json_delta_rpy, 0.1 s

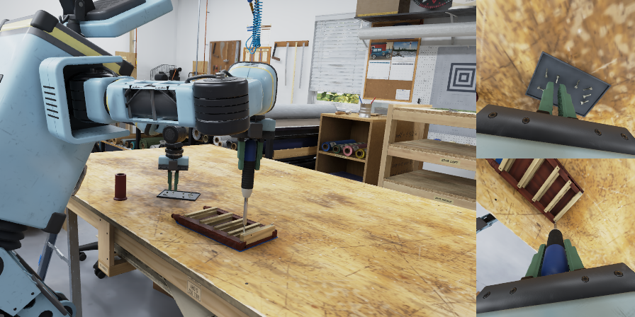R 401 -399 236, 0 0 -100, 87 -49 0, 32. L 523 129 31, 0 0 -100, 80 -60 0, 10. Base. Camera -310 -1119 447, 67 72 -19, 74 -67 6

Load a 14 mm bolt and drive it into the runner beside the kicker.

{"right": {"grip": 0.00}, "left": {"position": {"x": 0.6, "y": 1.4, "z": -1.4}}}
